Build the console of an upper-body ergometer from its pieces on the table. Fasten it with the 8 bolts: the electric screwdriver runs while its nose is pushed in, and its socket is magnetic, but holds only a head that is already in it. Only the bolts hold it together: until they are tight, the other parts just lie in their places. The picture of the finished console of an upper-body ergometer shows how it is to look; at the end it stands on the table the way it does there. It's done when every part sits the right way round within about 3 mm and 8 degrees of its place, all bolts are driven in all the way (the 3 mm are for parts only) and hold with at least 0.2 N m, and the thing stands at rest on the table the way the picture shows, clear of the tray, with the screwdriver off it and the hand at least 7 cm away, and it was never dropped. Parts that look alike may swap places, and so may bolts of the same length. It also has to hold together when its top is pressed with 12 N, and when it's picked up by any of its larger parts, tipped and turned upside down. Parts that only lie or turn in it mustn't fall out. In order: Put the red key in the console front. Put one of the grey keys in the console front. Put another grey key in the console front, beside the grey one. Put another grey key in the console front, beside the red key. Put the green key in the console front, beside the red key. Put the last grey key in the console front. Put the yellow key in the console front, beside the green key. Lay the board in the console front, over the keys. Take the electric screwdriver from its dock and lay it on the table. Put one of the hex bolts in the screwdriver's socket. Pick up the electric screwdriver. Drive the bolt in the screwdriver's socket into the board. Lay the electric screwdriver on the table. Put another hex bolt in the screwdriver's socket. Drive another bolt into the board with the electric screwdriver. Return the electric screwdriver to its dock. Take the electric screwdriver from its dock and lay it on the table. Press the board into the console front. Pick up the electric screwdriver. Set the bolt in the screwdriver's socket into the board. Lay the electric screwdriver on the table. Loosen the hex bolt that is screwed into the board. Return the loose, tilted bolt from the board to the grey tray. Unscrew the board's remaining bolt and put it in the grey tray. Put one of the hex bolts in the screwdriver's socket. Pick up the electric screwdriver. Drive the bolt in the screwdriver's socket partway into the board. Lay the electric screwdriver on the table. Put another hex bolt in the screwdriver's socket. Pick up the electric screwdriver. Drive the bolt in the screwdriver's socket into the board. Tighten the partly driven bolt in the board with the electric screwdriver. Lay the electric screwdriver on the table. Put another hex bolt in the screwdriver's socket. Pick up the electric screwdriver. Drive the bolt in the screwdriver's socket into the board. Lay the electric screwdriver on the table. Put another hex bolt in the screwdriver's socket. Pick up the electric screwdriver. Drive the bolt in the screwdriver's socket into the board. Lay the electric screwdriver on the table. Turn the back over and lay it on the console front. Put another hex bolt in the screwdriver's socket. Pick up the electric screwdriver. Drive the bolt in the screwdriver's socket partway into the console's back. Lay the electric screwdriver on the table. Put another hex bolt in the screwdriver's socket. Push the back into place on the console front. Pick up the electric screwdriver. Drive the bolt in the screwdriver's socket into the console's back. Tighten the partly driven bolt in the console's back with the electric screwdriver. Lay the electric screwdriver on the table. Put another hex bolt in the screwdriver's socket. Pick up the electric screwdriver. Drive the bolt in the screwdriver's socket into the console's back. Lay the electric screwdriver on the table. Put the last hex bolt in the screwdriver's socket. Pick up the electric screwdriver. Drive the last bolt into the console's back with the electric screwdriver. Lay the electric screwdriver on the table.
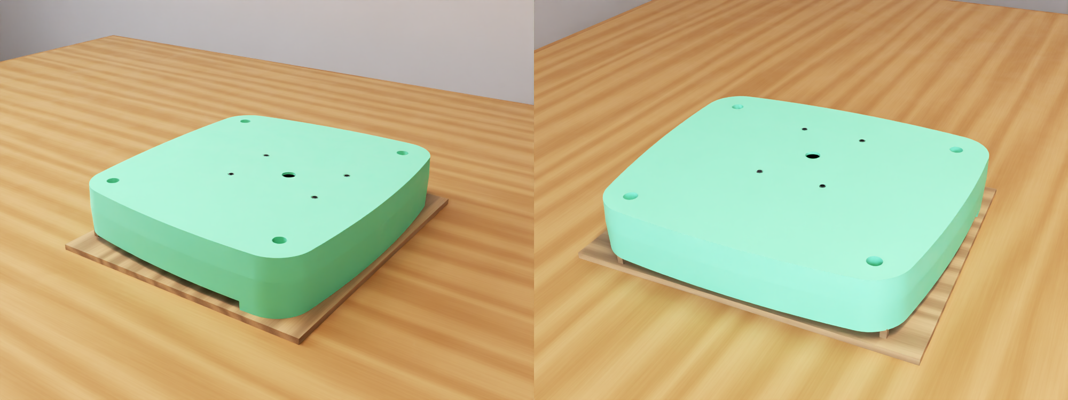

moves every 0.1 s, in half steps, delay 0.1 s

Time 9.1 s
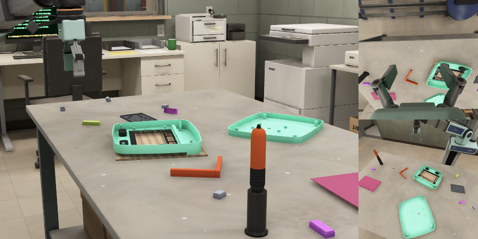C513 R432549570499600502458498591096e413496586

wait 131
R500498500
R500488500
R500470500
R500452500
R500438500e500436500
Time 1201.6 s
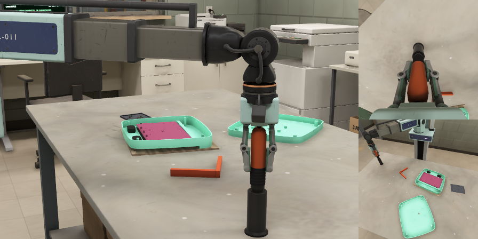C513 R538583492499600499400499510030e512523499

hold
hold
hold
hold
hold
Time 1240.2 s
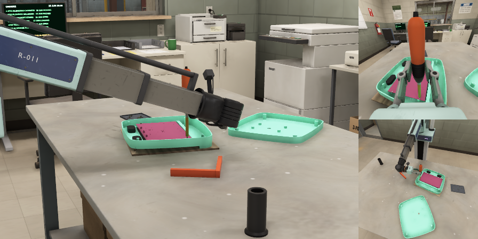C513 R502577644454500589589498546030e509570585

hold
hold
hold
hold
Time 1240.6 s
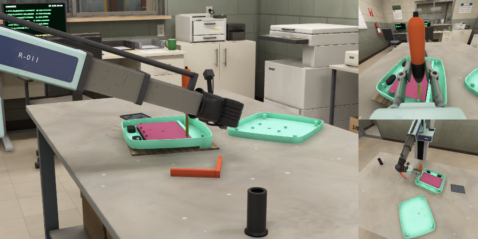C513 R502577644454500589589498546030e509570585

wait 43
R499498498
R499500498
hold
R499502498
R499504498
hold
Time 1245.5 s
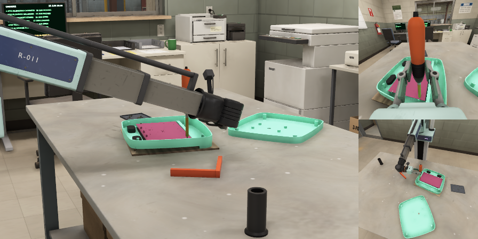C513 R502578644454500589589498546030e509570585

R500504500
R500498500
hold
hold
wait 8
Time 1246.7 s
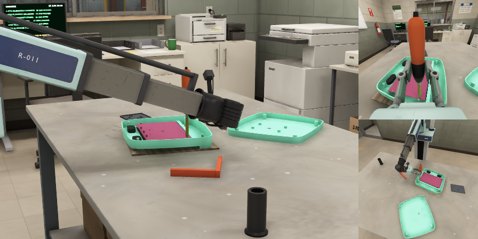C513 R502578644454500589589498546030e509570585

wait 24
R500500500
hold
hold
R500502500
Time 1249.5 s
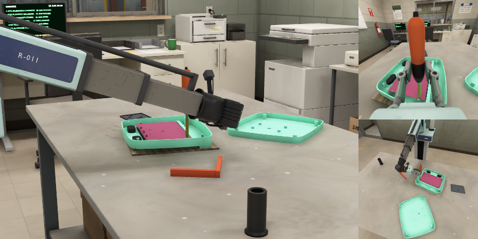C513 R502578644454500589589498546030e509570585

hold
hold
hold
hold
R500500500
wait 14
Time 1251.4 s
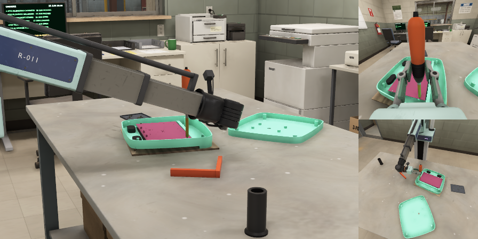C513 R502578644454500589589498546030e509570585

hold
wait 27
R499498498
hold
R497500499
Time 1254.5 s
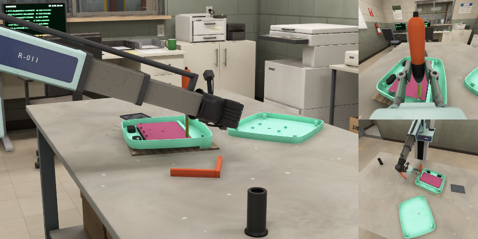C513 R502578644454500589589498546030e509570585

hold
R497500499
hold
hold
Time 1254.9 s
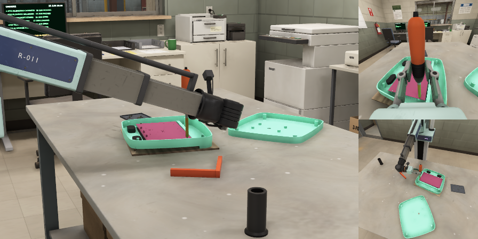C513 R502578644454500589589497546030e509570585

R497498499
hold
R497500499
hold
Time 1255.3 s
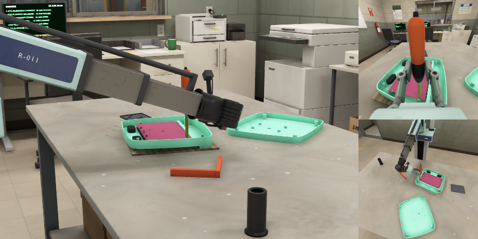C513 R501578644454500589589497546030e509570585

hold
R499500498
hold
hold
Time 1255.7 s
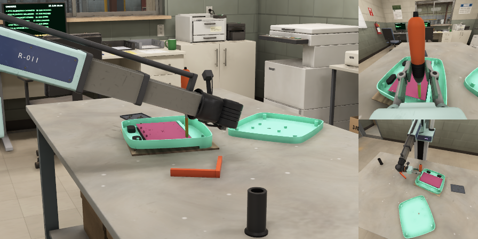C513 R501578644454500589589497546030e509570585

hold
hold
hold
hold
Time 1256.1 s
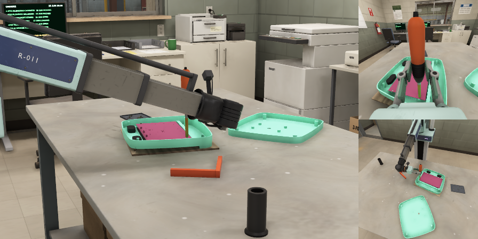C513 R501578644454499589589497546030e509570584

hold
hold
hold
hold
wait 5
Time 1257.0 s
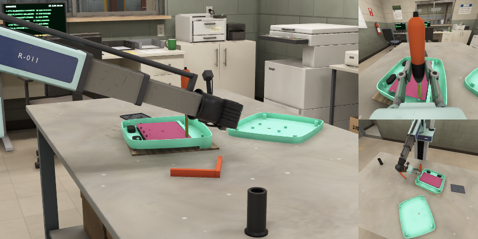C513 R501578644454499589589497546030e509570584

hold
hold
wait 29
R497498499
hold
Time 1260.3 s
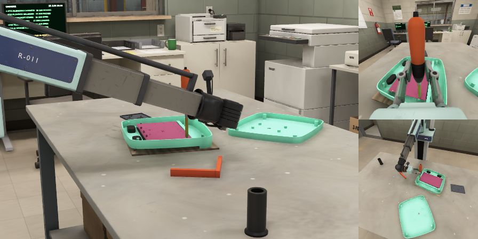C513 R501578644454499589589497546030e509570584

hold
R497500499
hold
hold
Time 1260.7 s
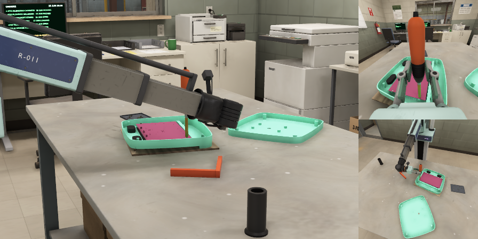C513 R501578644454500589589497546030e508570584

R497498497
hold
hold
R499500498
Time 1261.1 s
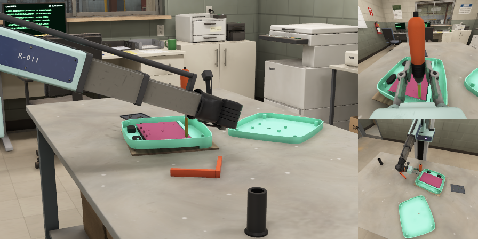C513 R501578643454500589589497546030e508570584

hold
hold
hold
hold
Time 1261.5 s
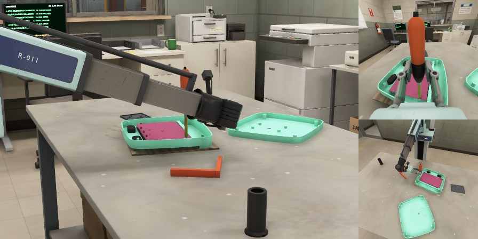C513 R501578643454499589589497546030e508570584

hold
hold
hold
hold
hold
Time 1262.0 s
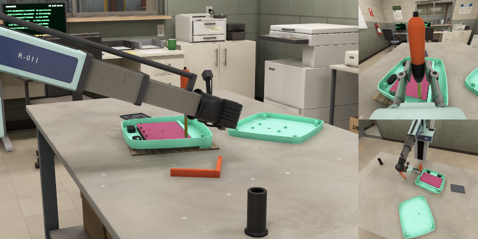C513 R501578643454499589589497546030e508570584

hold
hold
hold
hold
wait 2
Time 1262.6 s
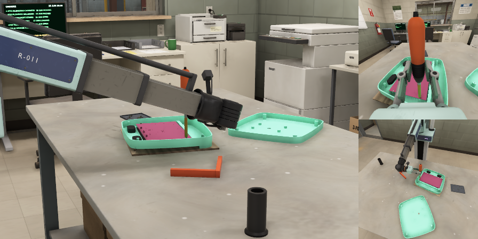C513 R501578643454499589589497546030e508570584

hold
hold
hold
hold
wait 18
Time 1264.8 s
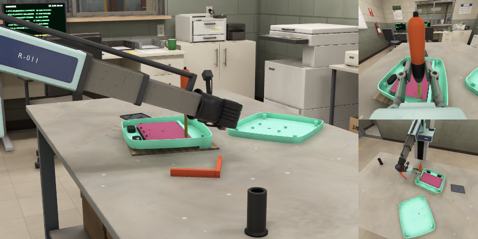C513 R501578643454500589589497546030e508570584

hold
hold
hold
hold
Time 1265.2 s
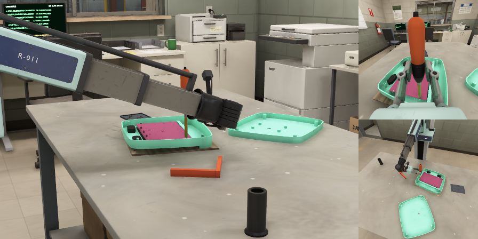C513 R501578643454500589589497546030e508570584

hold
hold
hold
hold
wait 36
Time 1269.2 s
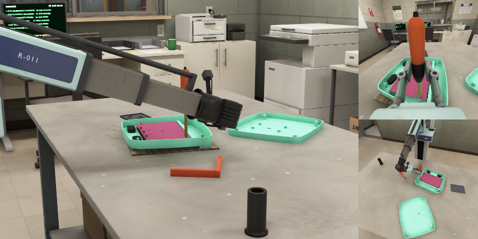C513 R501578643454500589589498546030e508570584

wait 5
R500498500
R501500502
hold
R503500501
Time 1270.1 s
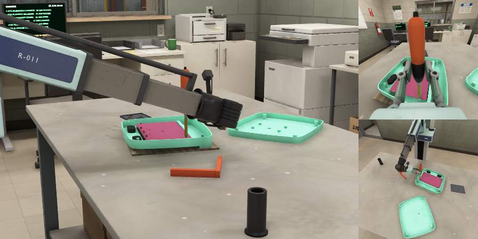C513 R501578643454500589589498546030e508570584

hold
R503498501
R503500501
hold
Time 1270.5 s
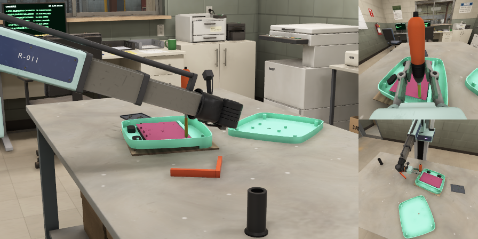C513 R501578644453500588588498547030e509570584

R503500501502500499500
hold
R503500503
hold
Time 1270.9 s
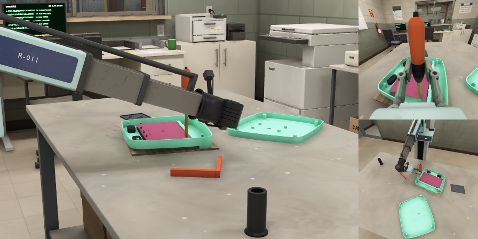C513 R501578644453499588588499547030e509570585

hold
hold
R500500500
hold
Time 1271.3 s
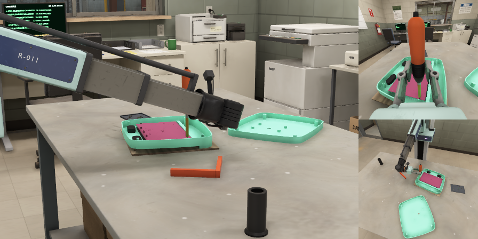C513 R502578644453499589588498547030e509570585

hold
hold
R500502500
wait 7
R500498500
R501492502
R501486502
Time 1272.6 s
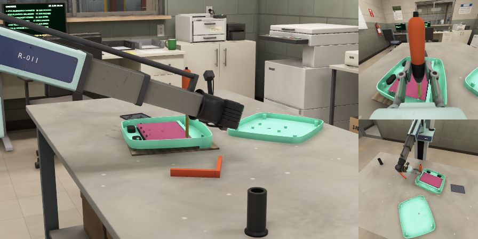C513 R502578644453499588588498547030e509570585

R498480501
R498480501
hold
hold
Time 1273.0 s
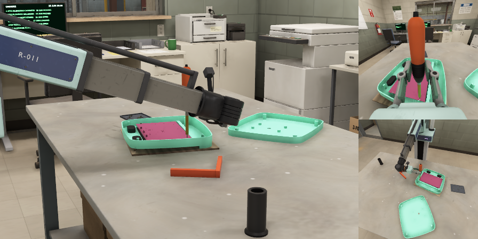C513 R502575644453500588588498547030e509568585

hold
hold
hold
hold
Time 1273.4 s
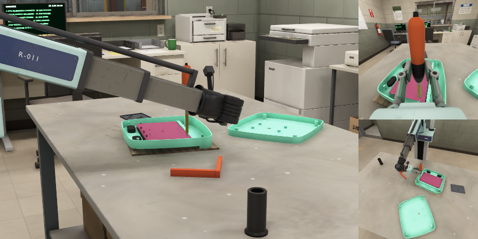C513 R502575644453499588588498547030e509568585

hold
hold
hold
hold
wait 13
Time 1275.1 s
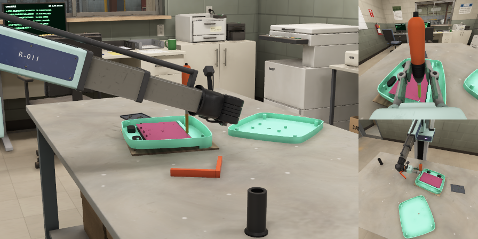C513 R502575644453499588588498547030e509568585

hold
hold
hold
hold
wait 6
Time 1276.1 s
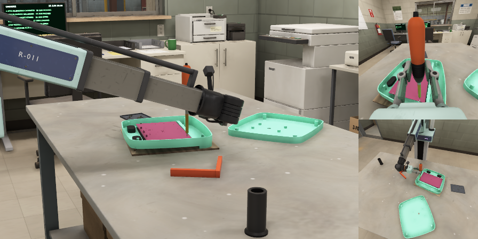C513 R502575644453499588588498547030e509568585

hold
hold
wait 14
R500496500
R500482500
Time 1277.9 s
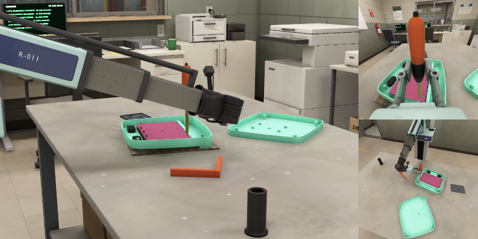C513 R502575644453499588588498547030e509568585

R500466500
R491458506500496494500
R479462517499492486500
R453486538499484470500
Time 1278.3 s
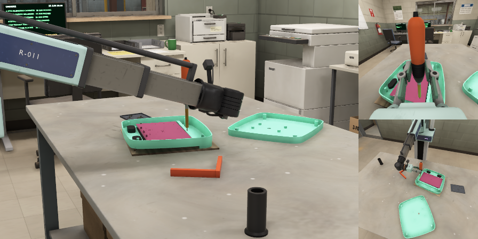C513 R501570645452501588588496548030e509563585

R430512557498476458500
R414532570499470447500
R409538574497468443500
R410538572499466442500
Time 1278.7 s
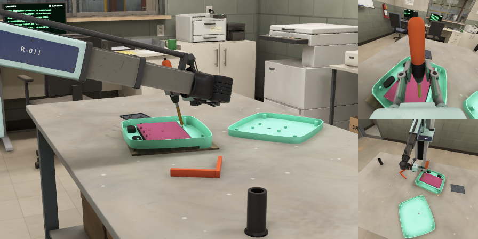C513 R489572654443515581577475559030e504557596

R412538567501464442500
R416538561502462444500
R419536555504460445500
R421534550505458447500
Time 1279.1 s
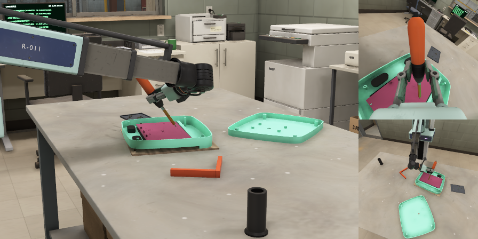C513 R473580665436536568550453573030e494553612

R421532546506456448500
R424532542506454448500
R427532539506454450500
R428530535507452452500
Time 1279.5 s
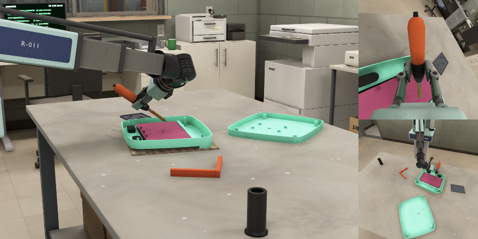C513 R460587673435555552512440579030e482549627

R431528531508450454500
R434528528508448454500
R437528527509448456500
R439528526507446458500
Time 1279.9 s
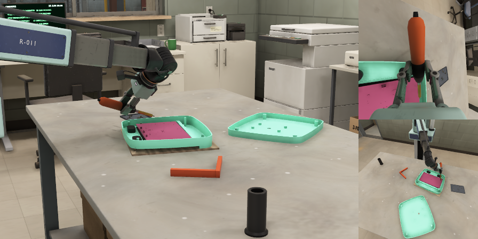C513 R448594678440571536471438573030e469546639

R441526525507446458500
R443524524508444460500
R444520522506444461500
R446520521507442463500
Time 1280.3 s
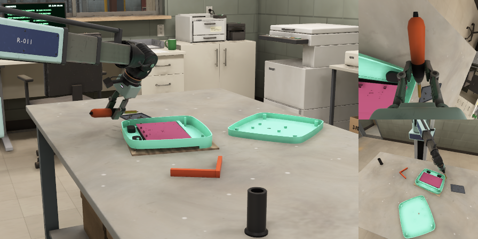C513 R439599682450584522435447554030e455544650

R446520521505442464500
R448518520505442464500
R449514522504442466500
R450510522504440466500
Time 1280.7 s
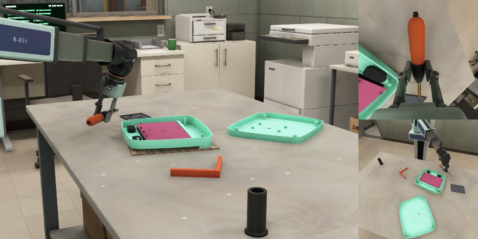C513 R430603685465593510410463525030e440543659

R452508521502440467500
R452506521502440467500
R454506520501440470500
R456506519502442471500
